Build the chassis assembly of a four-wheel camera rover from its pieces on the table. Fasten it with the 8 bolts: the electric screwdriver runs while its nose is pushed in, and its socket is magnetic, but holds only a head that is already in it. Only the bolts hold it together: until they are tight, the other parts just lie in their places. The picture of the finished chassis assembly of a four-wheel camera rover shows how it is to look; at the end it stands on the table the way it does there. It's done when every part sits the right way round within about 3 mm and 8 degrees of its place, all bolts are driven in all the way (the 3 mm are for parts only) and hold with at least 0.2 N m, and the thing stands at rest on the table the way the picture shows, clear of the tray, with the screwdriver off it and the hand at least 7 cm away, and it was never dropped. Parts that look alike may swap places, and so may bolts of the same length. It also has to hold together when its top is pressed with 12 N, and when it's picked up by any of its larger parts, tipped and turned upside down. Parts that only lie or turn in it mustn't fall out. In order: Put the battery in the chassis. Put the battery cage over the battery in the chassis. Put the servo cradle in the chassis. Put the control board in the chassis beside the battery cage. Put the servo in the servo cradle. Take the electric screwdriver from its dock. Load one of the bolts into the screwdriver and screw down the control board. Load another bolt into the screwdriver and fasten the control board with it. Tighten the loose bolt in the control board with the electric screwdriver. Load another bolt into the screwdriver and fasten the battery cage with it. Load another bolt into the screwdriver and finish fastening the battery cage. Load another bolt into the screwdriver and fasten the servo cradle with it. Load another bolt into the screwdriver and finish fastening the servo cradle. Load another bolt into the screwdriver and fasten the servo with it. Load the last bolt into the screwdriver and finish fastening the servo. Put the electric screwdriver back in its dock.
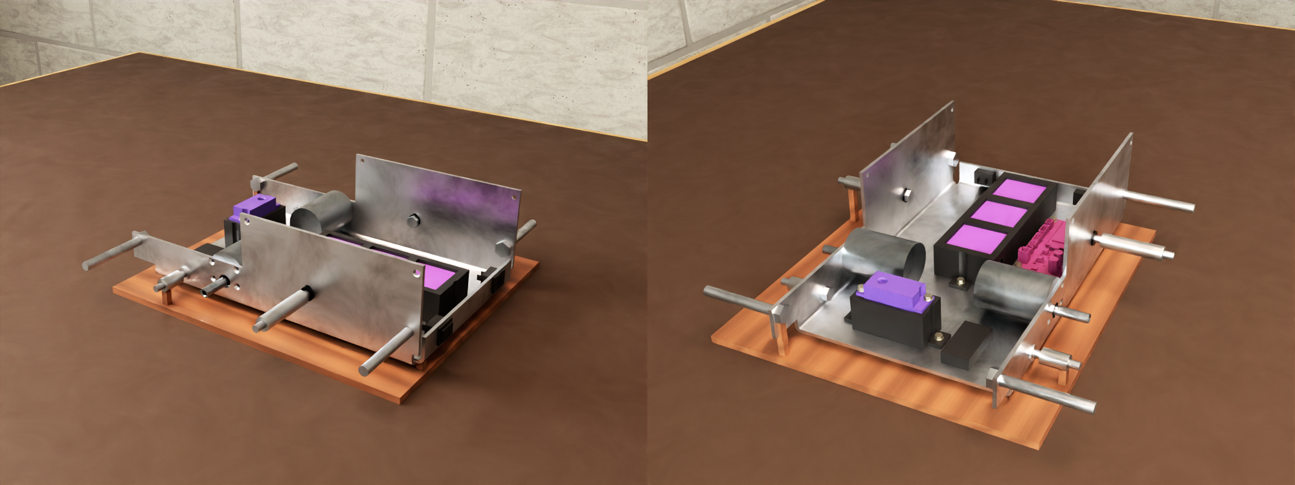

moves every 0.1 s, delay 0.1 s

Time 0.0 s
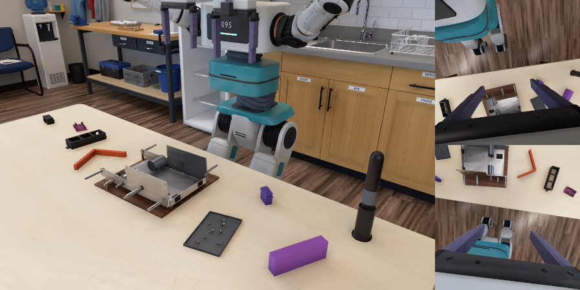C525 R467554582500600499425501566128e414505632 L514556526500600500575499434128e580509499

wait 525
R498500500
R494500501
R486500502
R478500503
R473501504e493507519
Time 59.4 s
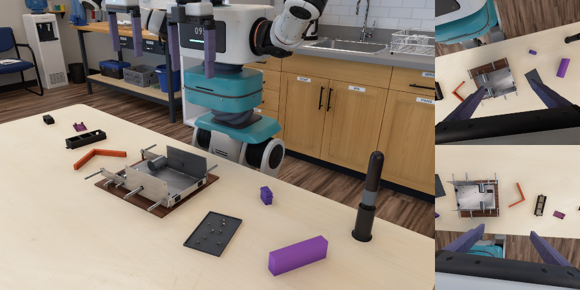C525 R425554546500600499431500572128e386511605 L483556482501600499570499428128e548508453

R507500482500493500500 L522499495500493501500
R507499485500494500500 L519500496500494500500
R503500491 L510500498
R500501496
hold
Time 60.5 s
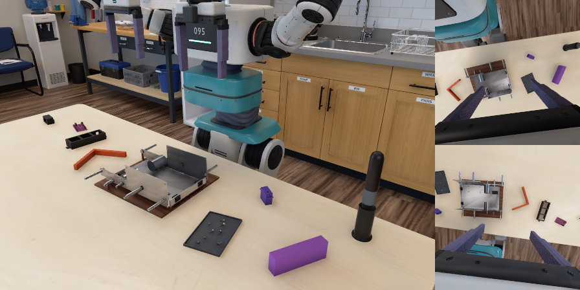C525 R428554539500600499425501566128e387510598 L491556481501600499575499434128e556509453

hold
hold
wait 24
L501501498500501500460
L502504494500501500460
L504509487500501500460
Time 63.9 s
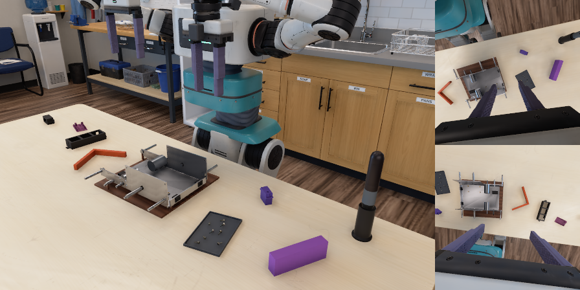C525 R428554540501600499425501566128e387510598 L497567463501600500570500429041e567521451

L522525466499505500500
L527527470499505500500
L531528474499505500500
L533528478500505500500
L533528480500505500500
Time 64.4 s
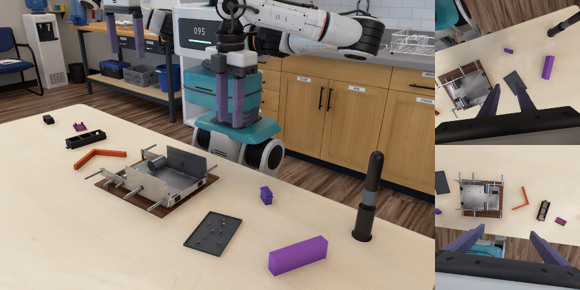C525 R428554540501600499425501566128e387510599 L514584446500600500562500422041e584532455

L532529480499505500500
L531529477499505500500
L529528473500505500500
L527528470500505500500
L526528469499505500500
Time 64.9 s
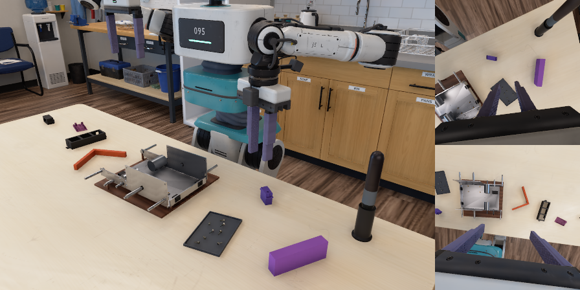C525 R428554540501600499425501566128e387510599 L530600432500600501554501416041e597539463

L526528469499505500500
L527528469499505500500
L527528468499505500500
L527527467499505500500
L525527469499505500500
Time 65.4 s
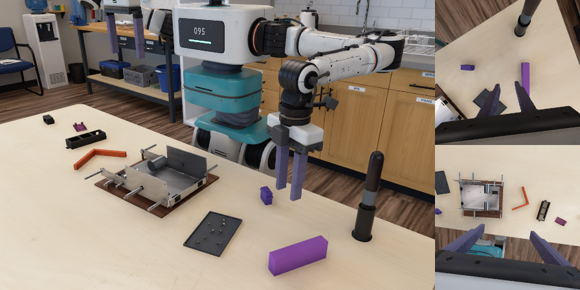C525 R428554540500600499425501566128e387510598 L544615415500600501546501411041e600541466

L522528472499504500500
L517527476499504500500
L512524483
L508519490499502500500
L504513495
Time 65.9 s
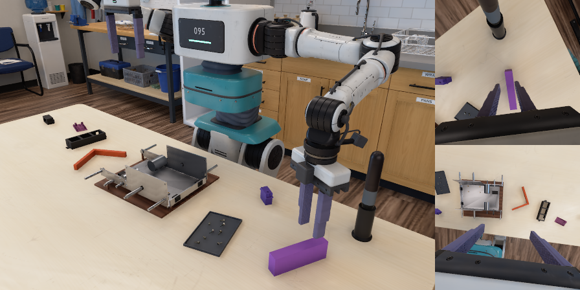C525 R428554540500600499425501566128e387510598 L552627405500600500541500409041e598542464

L501507498
L500503499
L500501500
hold
hold
hold
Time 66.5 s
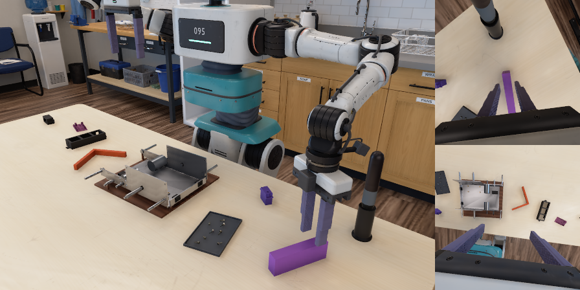C525 R428554540500600499425501566128e387510598 L552629405500600500540500409041e597542463

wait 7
L500504500
L500509500500500499500
L500515500
L500520499
L500519500
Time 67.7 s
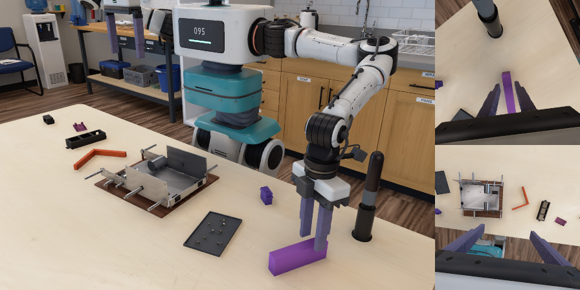C525 R428554540500600499425501566128e387510598 L552635405501600500540499409041e595543462

L500514501
L500508500500500500500
L501505500
hold
L500501500
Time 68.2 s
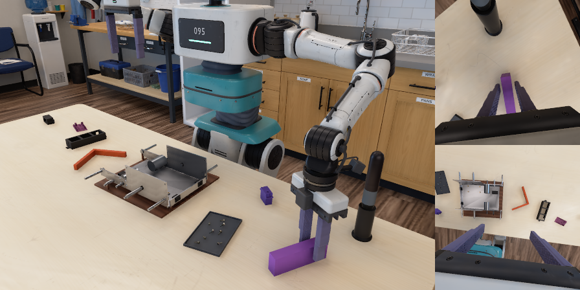C525 R428554540500600499425501566128e387510598 L552640405501600500540500409041e594544461

L500500500500500500472
hold
hold
hold
L499500500
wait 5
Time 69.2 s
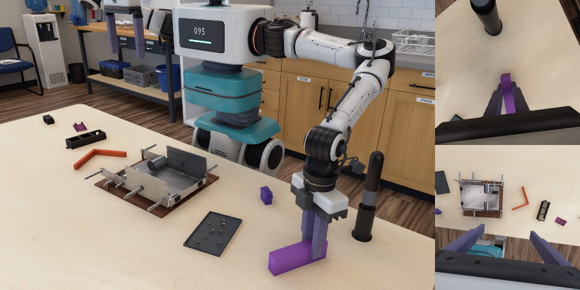C525 R428554540500600499425501566128e387510598 L552640405501600500540500409024e594544461

hold
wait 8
R501501498500500499460 L500499500
R502504494500499498460 L500496500
R504507487499497496460 L500491500
R507512478498494493500 L498485501500502501500
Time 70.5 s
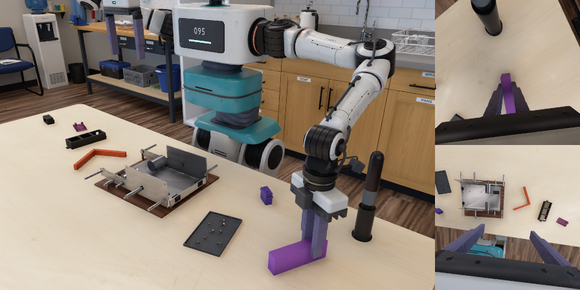C525 R429556537504600499424503565126e387511597 L552638405501600500540500408024e595544461

R509517469498492490460 L493481504500505502500
R510521461497490487465 L485480508500509504500
R511522456496489486500 L478482513500514505500
R512522454495489486500 L469486518500520507500
R513521453494489486500 L463488522499523509500
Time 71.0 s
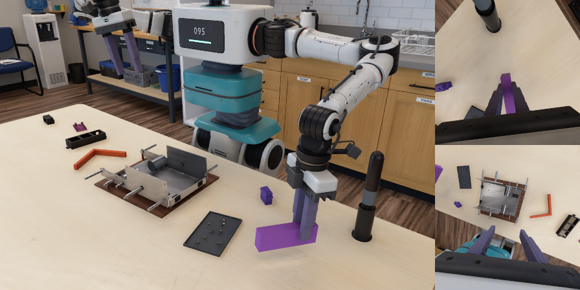C525 R436568513530595497416528547069e386522583 L540628412492600501514502401024e598542464

R514521453493490486500e504523473 L461488523498525510500
R514521454493490486500 L460487523497525511500
R513522455492490486500 L460487523497525511500
R512522455491490486500 L460488523496525510500
R512520455491491486500 L459487523495525511500
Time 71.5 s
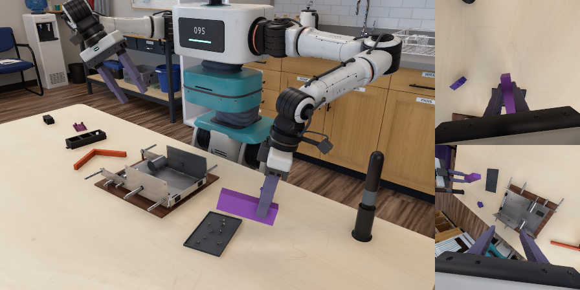C525 R442578491553584494420553528069e390537567 L520622423475597502472495404024e598542464

R513520456491492487500 L460487524494525511500
R514521460491493489500 L461487524493524511500
R515521467492494491500e519518476 L461486524492524511500
R515518476494496493500 L461486524491524511500e495500496
R514514484497498496500 L461486524490523511500
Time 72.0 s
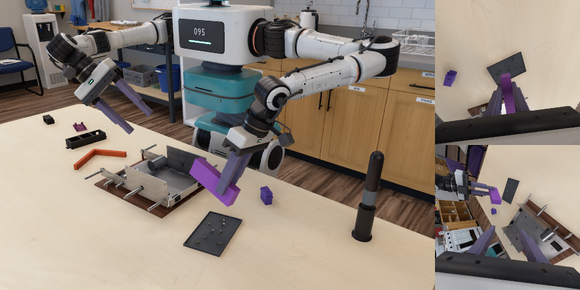C525 R451589471571570492430571509069e401548552 L496614438456590504432470433024e596543463

R511509492 L461486523490522512500
R506507498499500500500 L461486523489522512500
R502502500 L460485522488522511500
R500500500 L459485522487522511500e484499489
R500500500500501500500 L459485522486521512500
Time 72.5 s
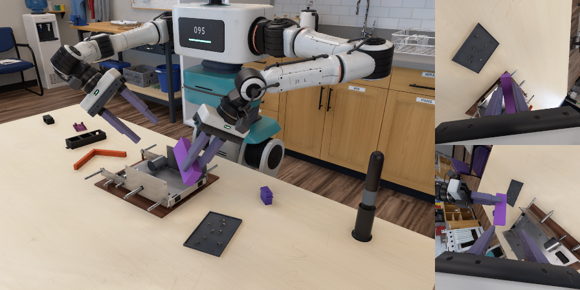C525 R453592470571570492431572508069e402549551 L474606451440580506421443475024e590543458

L461485521486519512500
L466488520488517510500
L473490517490513508500
L483493513493509506500
L491495509496505504500e496498497
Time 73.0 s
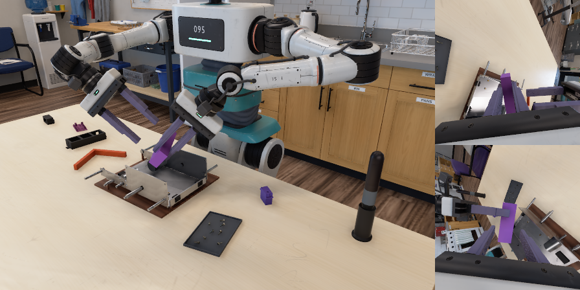C525 R453592470571570492431572508069e402549551 L460601461431572508429430507024e582544454

L496498504498502502500
hold
hold
L501500500501500500500
hold
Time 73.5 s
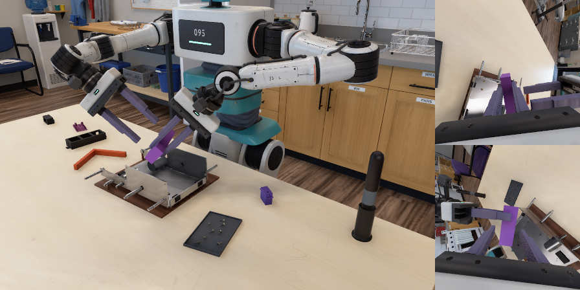C525 R453592470571570492431572508069e402550551 L459601462430571508429430508024e581544453

hold
R500500500
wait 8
R502503500
R506506499
R510511499
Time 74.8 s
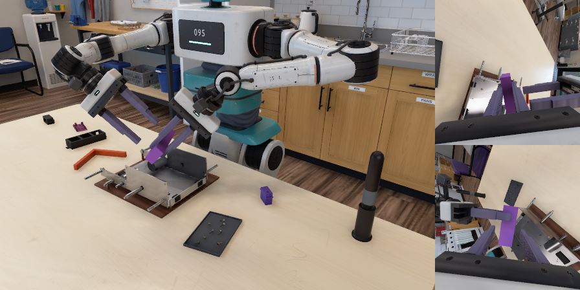C525 R455594470571570492431572508069e402551551 L459601461430571508429430508024e581544453

R513514498
R515515498501500500500
R514514498
R510511498
R507508498
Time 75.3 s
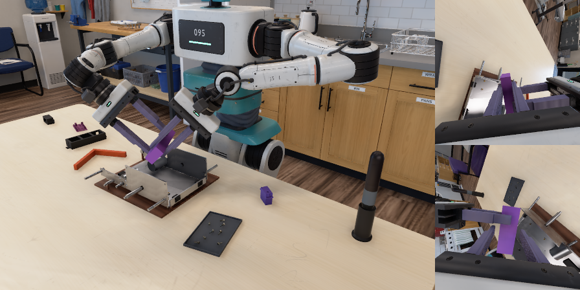C525 R461600469571570492431572509069e405555549 L459601461430571508429430508024e581544453

R505505499
R503503500
hold
hold
R500500500500500500465
hold
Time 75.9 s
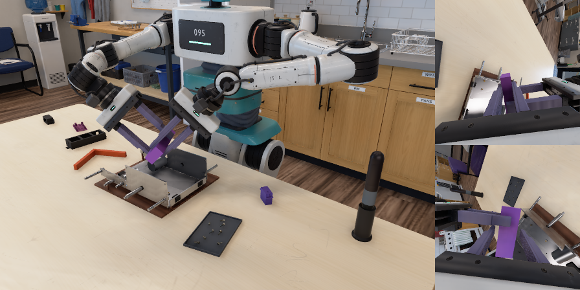C525 R463602468571570492431572509069e406556549 L459601461430571508429430508024e581544453

hold
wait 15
L500499500500500500517
L500500500
L501500500
hold
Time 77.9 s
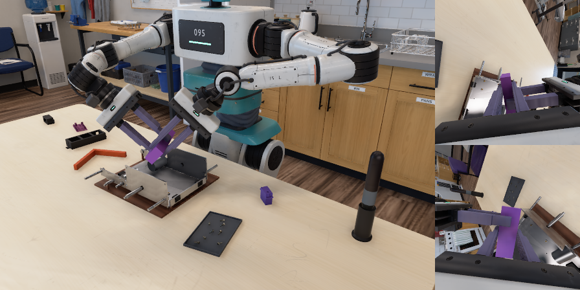C525 R463602468571570492431572509046e406556549 L459601461430571508429430508025e581544453

hold
hold
hold
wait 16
L501500500
L504497500
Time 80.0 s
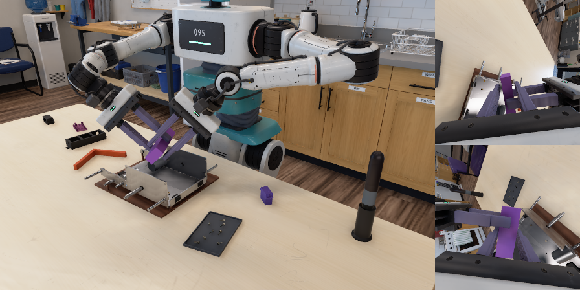C525 R463602468571570492431572509046e406556548 L460601461430571508429430508041e582544454

L508492499
L514486498
R500500500499500501500 L520482497
R500500501498498502500 L526480492
R500501502497496504500 L531482487
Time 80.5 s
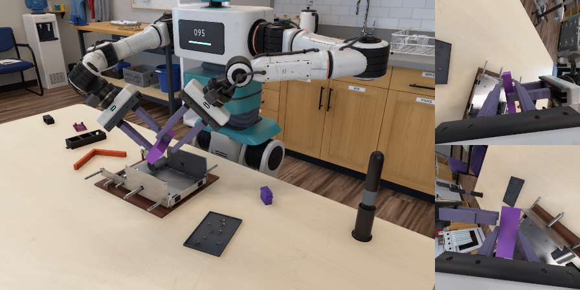C525 R463602469570571492430571507046e405556549 L469593459430571507429430508041e591542459

R500503504495492508500 L531488483
R500505507492488512500 L528494481
R500507509491485515500e498486499 L521498484
R499507510490483517500 L513500489
R499507510491481517500 L506500494
